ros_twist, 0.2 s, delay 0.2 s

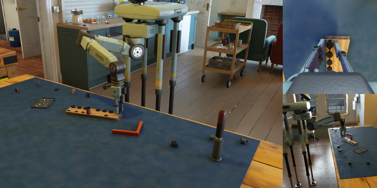R 655 177 43, 1 0 -100, 95 31 1, 28. Base. Camera 1797 1035 707, -79 -49 -37, -53 85 2

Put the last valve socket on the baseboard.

twist: {linear: {x: 0.000, y: 0.000, z: 0.000}, angular: {x: 0.00, y: 0.00, z: 0.00}}
gripper: {position: 0.028}
cmd_vel: {linear: {x: 0.000, y: 0.000}, angular: {z: 0.00}}
